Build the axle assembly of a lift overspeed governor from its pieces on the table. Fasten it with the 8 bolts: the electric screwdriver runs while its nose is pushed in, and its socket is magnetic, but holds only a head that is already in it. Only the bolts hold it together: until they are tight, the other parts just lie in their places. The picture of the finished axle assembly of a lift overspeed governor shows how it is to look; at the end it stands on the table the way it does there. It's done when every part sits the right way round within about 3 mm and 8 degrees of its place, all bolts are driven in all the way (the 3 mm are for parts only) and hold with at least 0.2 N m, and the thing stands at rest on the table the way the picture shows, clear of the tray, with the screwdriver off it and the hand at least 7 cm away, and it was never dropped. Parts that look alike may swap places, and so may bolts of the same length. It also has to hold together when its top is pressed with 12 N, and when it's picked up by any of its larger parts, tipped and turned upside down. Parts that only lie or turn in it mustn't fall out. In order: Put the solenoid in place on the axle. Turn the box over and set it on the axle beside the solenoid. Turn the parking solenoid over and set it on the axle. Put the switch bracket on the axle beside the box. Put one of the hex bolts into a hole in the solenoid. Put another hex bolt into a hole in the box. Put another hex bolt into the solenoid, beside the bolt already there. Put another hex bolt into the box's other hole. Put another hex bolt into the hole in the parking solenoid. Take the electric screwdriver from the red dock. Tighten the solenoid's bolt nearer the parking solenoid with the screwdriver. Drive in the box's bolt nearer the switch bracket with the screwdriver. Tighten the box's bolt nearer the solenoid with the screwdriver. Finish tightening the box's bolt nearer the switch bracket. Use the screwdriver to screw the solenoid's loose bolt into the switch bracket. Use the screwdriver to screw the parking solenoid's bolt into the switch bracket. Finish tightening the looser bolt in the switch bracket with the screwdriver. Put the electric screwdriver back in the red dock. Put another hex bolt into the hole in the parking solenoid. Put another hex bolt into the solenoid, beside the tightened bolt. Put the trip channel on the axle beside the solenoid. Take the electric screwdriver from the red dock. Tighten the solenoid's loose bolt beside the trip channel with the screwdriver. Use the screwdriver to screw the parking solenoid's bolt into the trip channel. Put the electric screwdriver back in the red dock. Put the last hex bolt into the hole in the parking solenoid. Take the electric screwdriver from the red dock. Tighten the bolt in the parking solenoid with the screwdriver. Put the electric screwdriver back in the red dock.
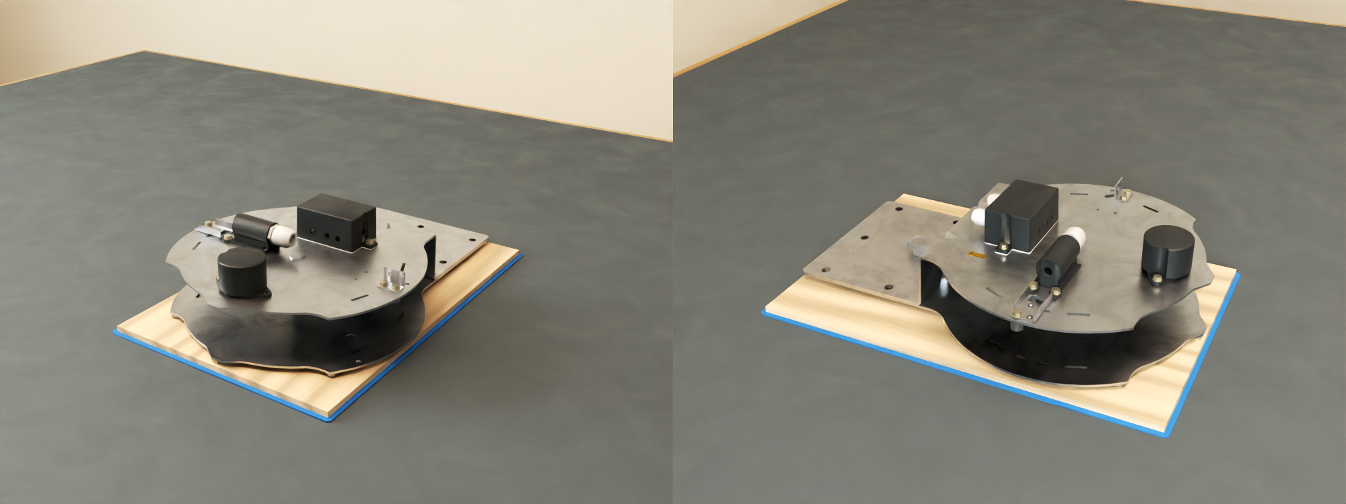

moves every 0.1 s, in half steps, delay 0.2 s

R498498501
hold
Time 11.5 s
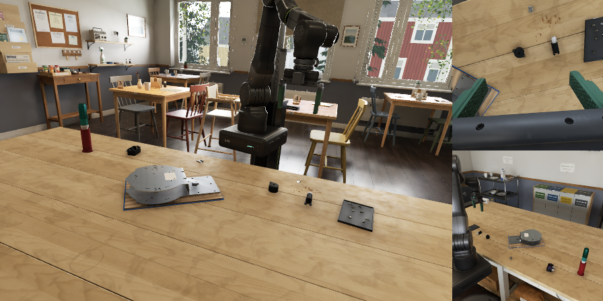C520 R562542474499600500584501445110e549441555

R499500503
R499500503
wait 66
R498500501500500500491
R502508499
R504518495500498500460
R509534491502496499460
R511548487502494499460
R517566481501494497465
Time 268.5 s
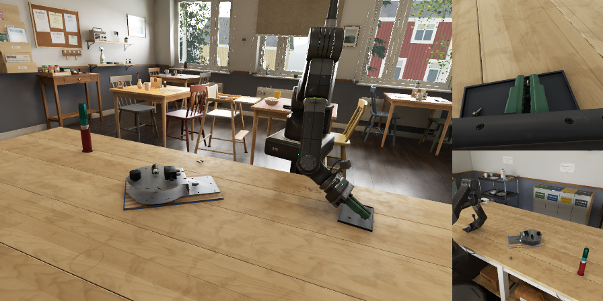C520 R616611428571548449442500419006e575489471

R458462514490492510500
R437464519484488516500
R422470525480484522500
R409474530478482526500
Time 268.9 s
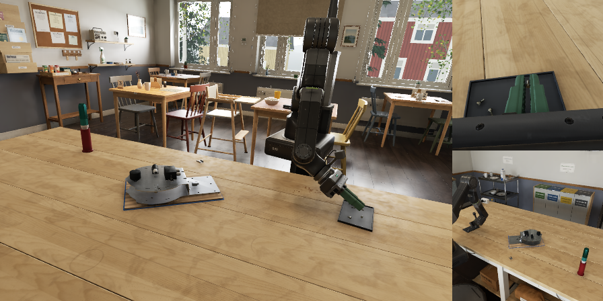C520 R609604431571549449445493417006e572483476

R403476531477480529500
R401480532478480530500
R399482533478480530500
R399484533480480529500
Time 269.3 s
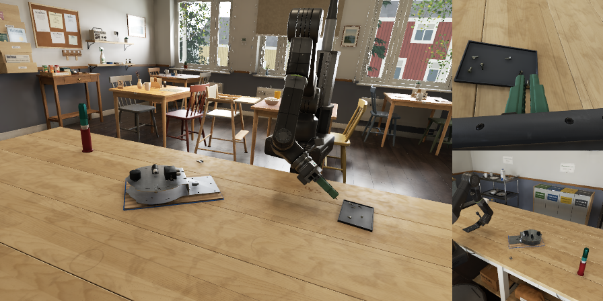C520 R589599436567555450461469413006e562476485

R399486533481478531500
R398486531482478533500
R398488531482480533500
R397490532483480532500
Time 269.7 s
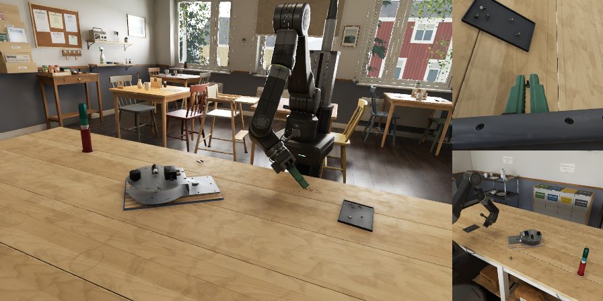C520 R567596443562562451484449415006e553471495

R395490533486480533500
R397490532486478533500
R399490533487478535500
R398492531489478534500
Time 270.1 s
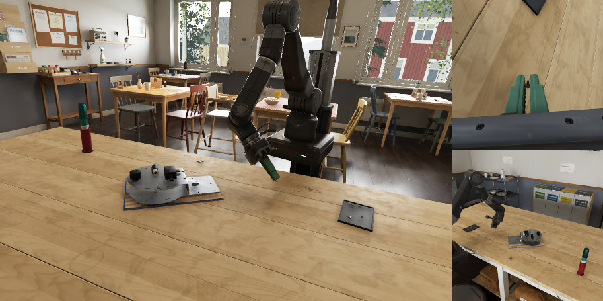C520 R545594450554569452509439422006e546468503

R397494532491478533500
R395496533492478534500
R397496532494480535500
R397496532496478534500
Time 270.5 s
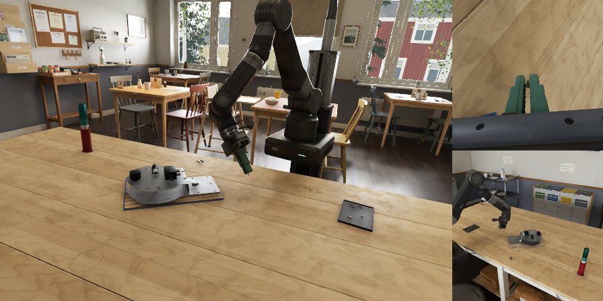C520 R522592457544577454537438431006e540467510

R397498532496478534500
R394498531498478533500
R394498531500478534500
R395500533502478533500
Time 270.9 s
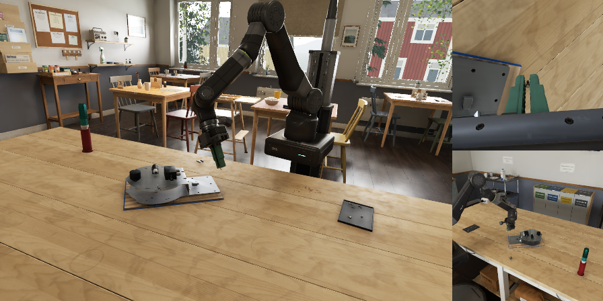C520 R499592464531585457562448441006e535468514

R397502532503478535500
R397504532505478534500
R396506530507478533500
R398506531508478532500
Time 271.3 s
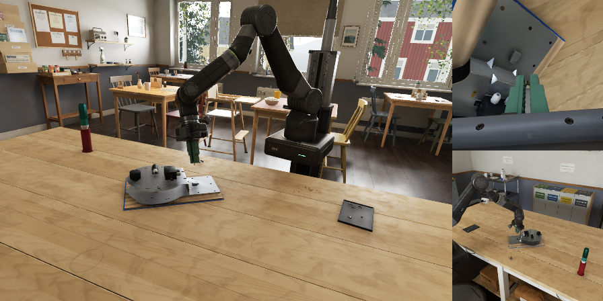C520 R476592471516591463582466453006e529471517

R403510531510480531500
R415512524510482526500
R433516514509486520500
R453516505505492513500
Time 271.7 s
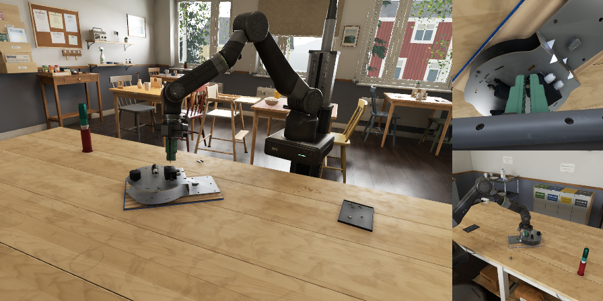C520 R454594478501595470593488466006e522476519

R470514503504496507500
R486510499
R496506497
hold
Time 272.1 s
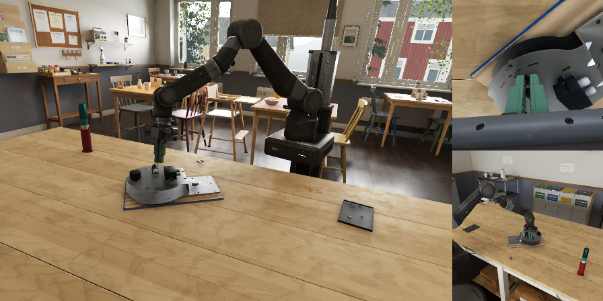C520 R444597480495596474596497471006e518482518

R504500498
hold
hold
hold
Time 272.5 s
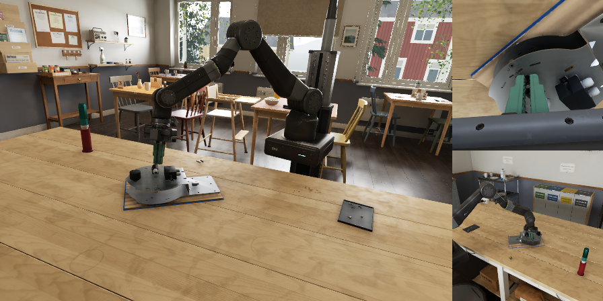C520 R444598479495596474596497471006e517483517

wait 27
R503500501
R502502499
R503504496
R503506496
R502506499
R502502499
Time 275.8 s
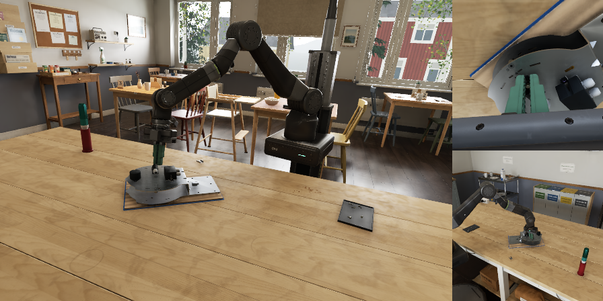C520 R444599479495596474596497471006e517484517

hold
R503500501
hold
hold
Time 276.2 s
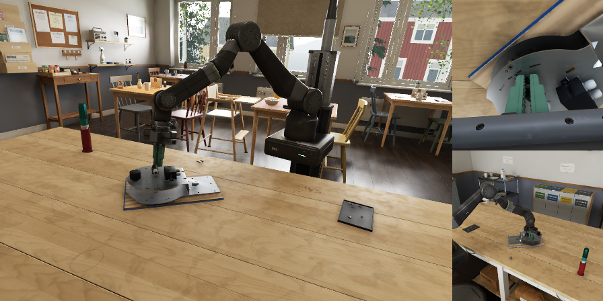C520 R444600478495596474596497471006e517485516

hold
hold
hold
R502500499
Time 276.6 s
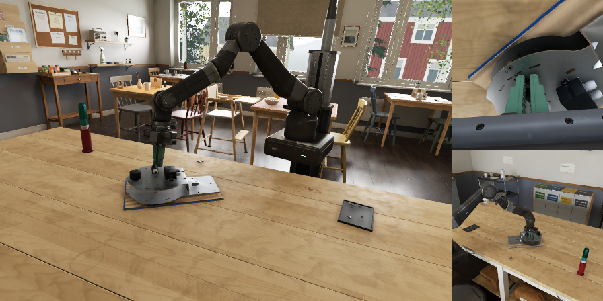C520 R444600478495596474596497471006e517485516

hold
hold
R503498501
R503500501
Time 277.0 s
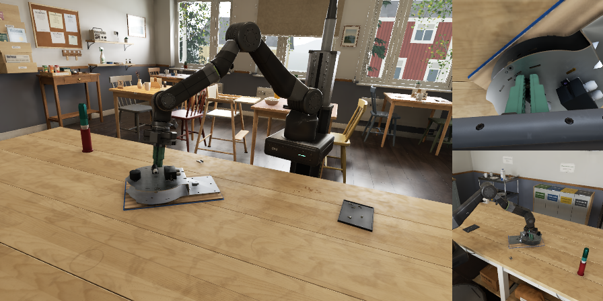C520 R444600478495596474596497471006e516485516

R503502501
hold
hold
hold
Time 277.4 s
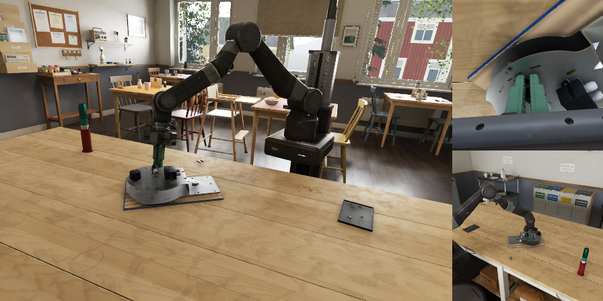C520 R444601478495596474596497471006e516485516

hold
hold
hold
hold
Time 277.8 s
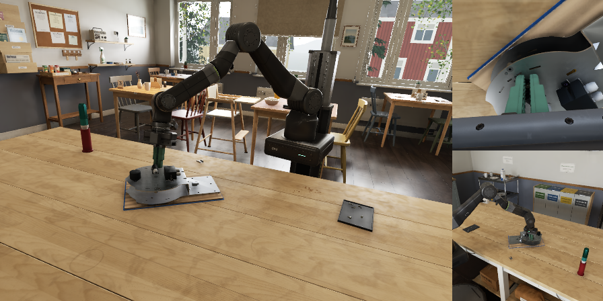C520 R444601478495596474596497471006e516485516

hold
hold
hold
hold
R503498501498500501504
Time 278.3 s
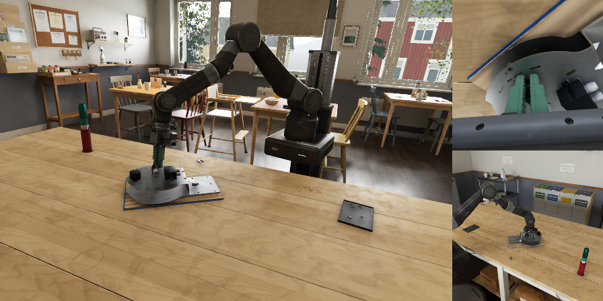C520 R444601478495596474596497471006e516485516

hold
hold
hold
hold
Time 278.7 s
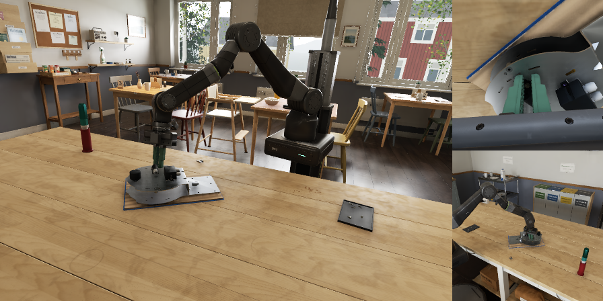C520 R444601478495596473596497471010e516485516

hold
hold
hold
hold
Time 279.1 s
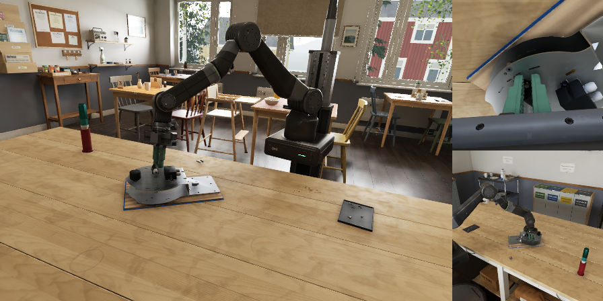C520 R444601478495596473596497471010e516485516

hold
hold
hold
hold
hold
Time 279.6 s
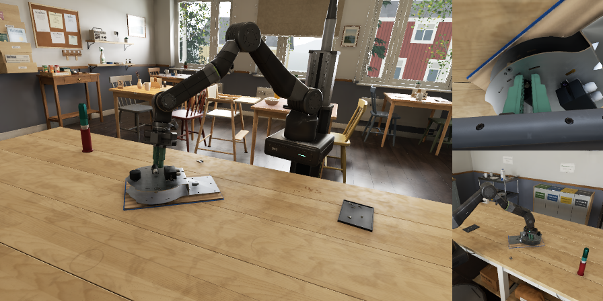C520 R444601478495596473596497471010e516485516

hold
hold
hold
hold
hold
